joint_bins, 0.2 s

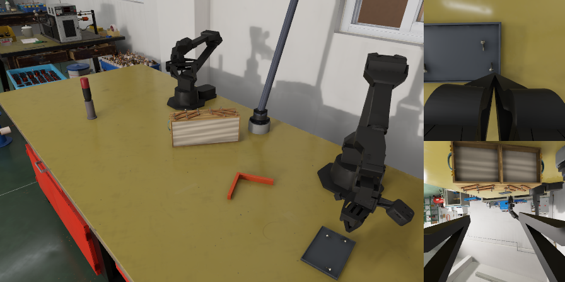R joints 12 -60 158 72 55 -88, 197 -277 222, 35 88 -32, -93 37 -2, 66. L joints -25 -1 127 0 54 69, 328 596 48, 0 0 -100, -100 -8 0, 0. Camera 1002 781 664, -58 -64 -50, -74 67 1

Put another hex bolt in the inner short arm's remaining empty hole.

128 128 128 128 128 128 255 128 130 130 128 124 130 0
